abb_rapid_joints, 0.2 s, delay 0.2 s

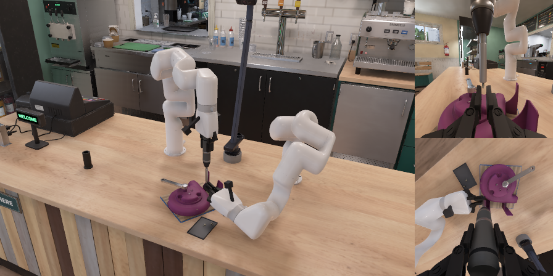R joints 25 19 24 78 -8 85 81, 463 63 325, -1 0 -100, -53 -85 0, 32. L joints -25 57 28 106 62 94 -151, 468 80 121, -34 -90 26, -94 35 0, 8. Camera 1584 590 962, -81 -38 -44, -43 90 0
T_ROB_R: MoveAbsJ [25.4,19.0,24.0,78.3,-7.6,84.6,81.2], vmax, fine, tool0;
T_ROB_R: g_MoveTo 32.3;
T_ROB_L: MoveAbsJ [-24.6,56.6,28.2,106.3,62.2,94.3,-151.0], vmax, fine, tool0;
T_ROB_L: g_MoveTo 8.0;

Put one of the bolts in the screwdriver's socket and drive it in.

T_ROB_R: MoveAbsJ [25.4,19.0,24.0,78.1,-7.6,84.8,81.2], vmax, fine, tool0;
T_ROB_R: g_MoveTo 0.5;
T_ROB_L: MoveAbsJ [-25.8,56.7,27.6,105.1,61.0,96.0,-150.2], vmax, fine, tool0;
T_ROB_L: g_MoveTo 9.0;
